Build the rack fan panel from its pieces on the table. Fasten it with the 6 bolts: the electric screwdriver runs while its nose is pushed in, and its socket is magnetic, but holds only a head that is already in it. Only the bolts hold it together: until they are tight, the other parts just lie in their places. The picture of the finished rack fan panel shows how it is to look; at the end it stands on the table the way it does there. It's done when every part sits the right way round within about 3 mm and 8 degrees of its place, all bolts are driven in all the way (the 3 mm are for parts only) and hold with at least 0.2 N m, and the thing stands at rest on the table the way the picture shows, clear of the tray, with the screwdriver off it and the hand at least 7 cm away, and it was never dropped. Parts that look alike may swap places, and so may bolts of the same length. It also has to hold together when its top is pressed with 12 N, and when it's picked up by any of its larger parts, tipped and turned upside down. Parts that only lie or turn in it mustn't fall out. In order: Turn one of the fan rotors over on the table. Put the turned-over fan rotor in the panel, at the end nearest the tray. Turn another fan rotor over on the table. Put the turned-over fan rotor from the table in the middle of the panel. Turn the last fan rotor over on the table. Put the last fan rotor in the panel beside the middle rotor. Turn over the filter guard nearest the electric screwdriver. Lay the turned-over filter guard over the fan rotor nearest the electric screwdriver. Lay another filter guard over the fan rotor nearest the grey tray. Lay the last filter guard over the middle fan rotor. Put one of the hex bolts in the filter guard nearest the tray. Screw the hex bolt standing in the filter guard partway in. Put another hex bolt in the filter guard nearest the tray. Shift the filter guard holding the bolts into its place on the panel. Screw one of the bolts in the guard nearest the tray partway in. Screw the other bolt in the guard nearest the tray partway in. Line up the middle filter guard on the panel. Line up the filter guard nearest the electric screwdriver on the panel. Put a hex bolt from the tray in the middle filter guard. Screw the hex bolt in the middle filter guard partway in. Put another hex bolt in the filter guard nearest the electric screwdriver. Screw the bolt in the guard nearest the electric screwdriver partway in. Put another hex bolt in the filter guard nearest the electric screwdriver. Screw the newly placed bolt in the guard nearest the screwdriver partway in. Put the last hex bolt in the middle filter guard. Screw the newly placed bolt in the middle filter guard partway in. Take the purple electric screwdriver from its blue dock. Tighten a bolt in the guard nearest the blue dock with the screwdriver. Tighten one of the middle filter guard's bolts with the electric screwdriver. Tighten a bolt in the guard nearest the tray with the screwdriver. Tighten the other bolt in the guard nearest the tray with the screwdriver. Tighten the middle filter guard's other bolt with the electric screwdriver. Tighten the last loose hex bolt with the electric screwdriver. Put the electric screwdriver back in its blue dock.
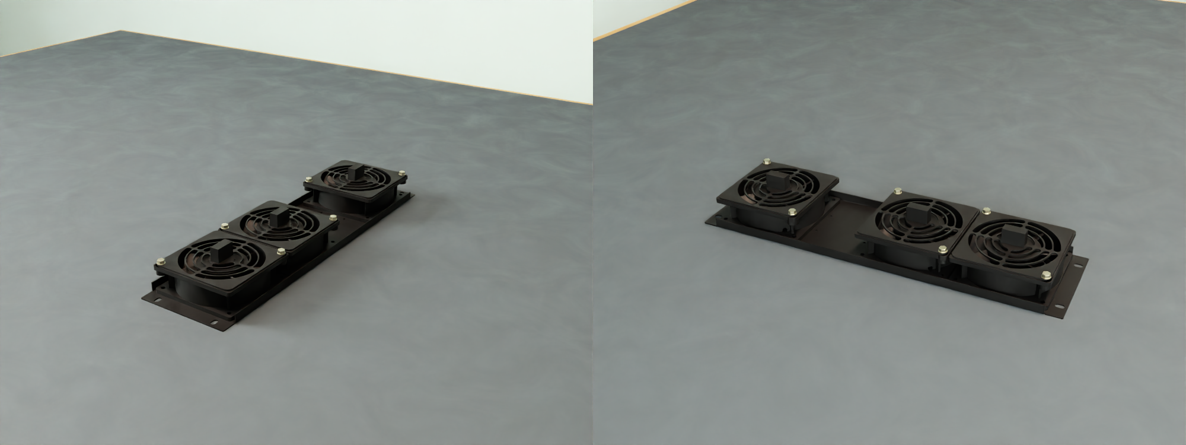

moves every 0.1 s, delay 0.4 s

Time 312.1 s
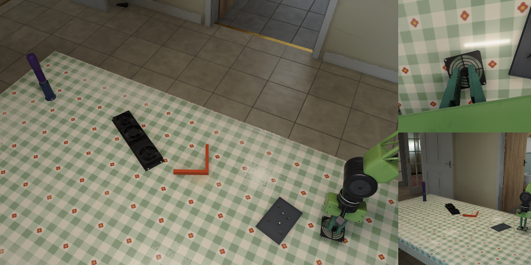C551 R608765359491596474407501536016e681612382

R452494520500515500500
R452496519500516500500
R452498520500516501500
R456500520501515501500
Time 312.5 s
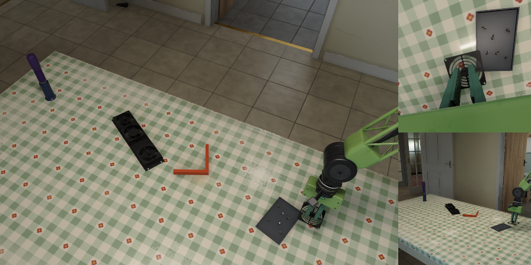C551 R592759367486596476415501552016e679615388

R463503518501513501500
R471505513501510501500
R480504509500507501500
R488503505500504500500
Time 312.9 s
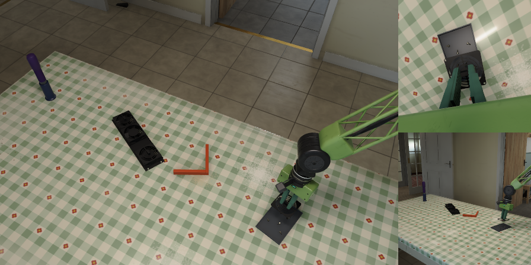C551 R569757378481596480431502572016e672625393

R494501502
hold
hold
hold
